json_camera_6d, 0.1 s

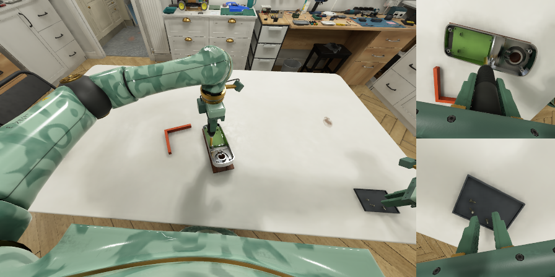R 610 208 466, -1 57 82, 81 -48 34, 22. L 13 -51 497, 0 56 83, 22 81 -55, 30. Base. Camera 1309, 0 -57 -82
{"right": {"position": [0.610, 0.208, 0.466], "rotation": [-0.592, -0.663, 0.458, 0.806, -0.483, 0.342], "gripper": 0.022}, "left": {"position": [0.013, -0.051, 0.497], "rotation": [0.975, -0.182, 0.127, 0.222, 0.806, -0.548], "gripper": 0.030}, "base": [0.000, 0.000, 0.000]}

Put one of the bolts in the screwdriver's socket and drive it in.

{"right": {"position": [0.610, 0.208, 0.466], "rotation": [-0.592, -0.663, 0.458, 0.806, -0.483, 0.342], "gripper": 0.022}, "left": {"position": [0.013, -0.050, 0.497], "rotation": [0.975, -0.182, 0.126, 0.222, 0.807, -0.548], "gripper": 0.015}, "base": [0.000, 0.000, 0.000]}
